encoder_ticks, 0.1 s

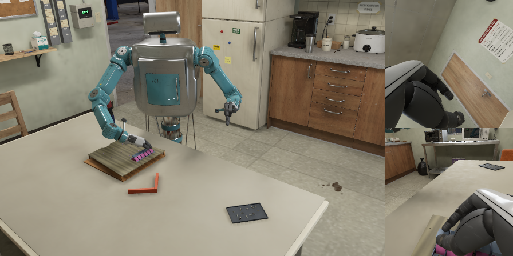R joints 55 23 -70 63 115 -61 -33, 432 -21 63, -59 37 -71, 49 87 4, 0, tips 15 36 124, 16 58 124, 6 45 66. L joints -15 30 20 121 32 -6 3, 488 400 261, 88 0 -47, -47 0 -88, 14, tips 15 -26 124, 15 -68 125, 7 -44 74. Torso joints 321. Base. Camera 1914 483 899, -89 -16 -43, -16 99 -3
2674,2306,1255,2761,3361,1358,1670,0,15,36,124,16,58,124,6,45,66,1878,2391,2274,3427,2416,1977,2083,14,15,-26,124,15,-68,125,7,-44,74,321,0,0,2048

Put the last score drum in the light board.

2671,2296,1259,2739,3372,1344,1664,0,16,38,123,17,55,124,6,45,66,1878,2391,2274,3427,2416,1977,2083,14,15,-27,124,15,-68,125,6,-44,74,321,0,0,2048
